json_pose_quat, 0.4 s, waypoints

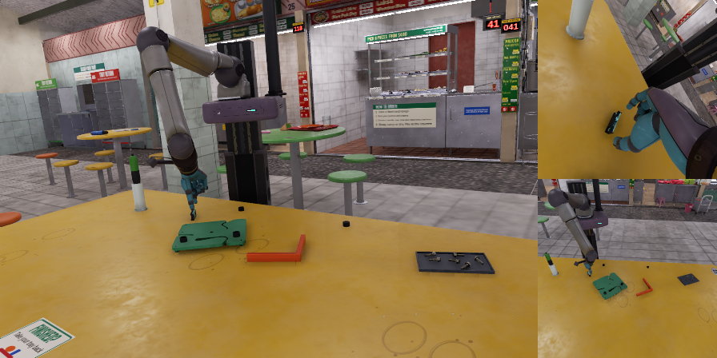R 366 -100 54, -1 5 -100, -99 -17 0, 41, tips 15 8 125, 16 85 126, 7 43 74, -10 40 66, -22 39 59. Base. Camera 1673 361 421, -96 -15 -22, -13 99 -8
{"arm": {"position": [0.366, -0.100, 0.054], "rotation": [0.018, -0.763, 0.646, 0.020], "gripper": 0.041, "thumb": [0.015, 0.008, 0.125], "index": [0.016, 0.085, 0.126], "middle": [0.007, 0.043, 0.074], "ring": [-0.010, 0.040, 0.066], "little": [-0.022, 0.039, 0.059]}, "base": [0.000, 0.000, 0.000]}

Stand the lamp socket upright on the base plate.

{"arm": {"position": [0.366, -0.109, 0.040], "rotation": [0.167, -0.735, 0.626, 0.198], "thumb": [0.015, 0.009, 0.125], "little": [-0.021, 0.039, 0.059]}}
